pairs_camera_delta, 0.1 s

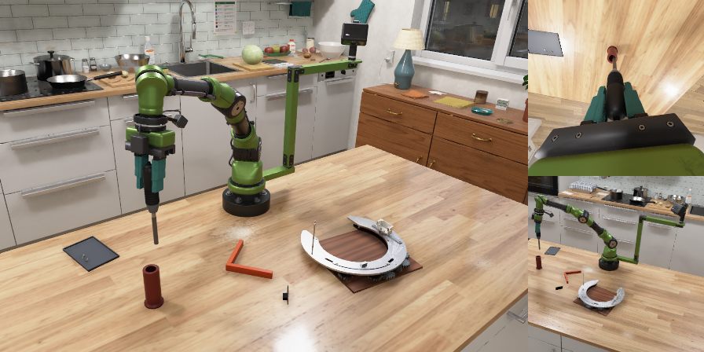R -250 18 949, -9 95 29, 91 19 -36, 31. Camera 747, 3 -91 -42

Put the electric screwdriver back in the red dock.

position x=-14 y=+40 z=+9 rotation rx=-0.2 ry=-1.2 rz=-0.3 grip=-31
